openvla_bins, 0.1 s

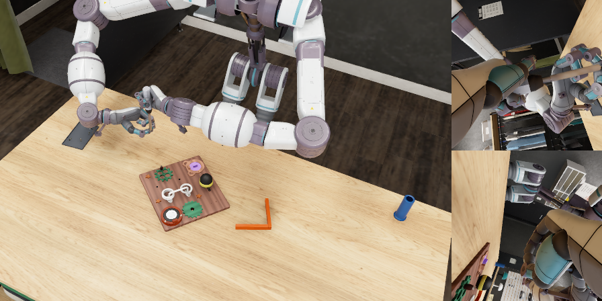R -295 -77 1791, 81 57 -18, 57 -65 50, 0, tips 24 48 133, 28 65 135, 9 54 85. L -357 -175 1683, -96 19 21, 3 81 -59, 0, tips 84 -118 98, 31 -42 81, 7 -44 71. Base. Camera 2149, 5 -69 -72

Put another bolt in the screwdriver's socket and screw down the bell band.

128 128 128 128 128 128 0 128 128 128 128 128 128 128 128 128 128 128 128 128 128 128 0 128 128 128 128 128 128 128 128 128 128 128 128
